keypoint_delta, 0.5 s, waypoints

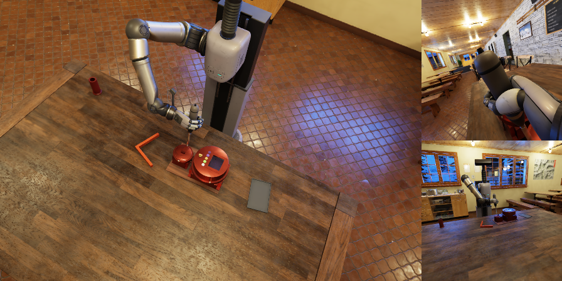R 52 948 678, 88 37 30, 38 -16 -91, 0, tips 13 38 102, 17 46 104, 3 46 103, -10 45 101. Base. Camera 1168, 9 85 52, 100 -10 0

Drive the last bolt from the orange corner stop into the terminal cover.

R497501490502493504502495504t502505498i500494498m500499500 B500500500
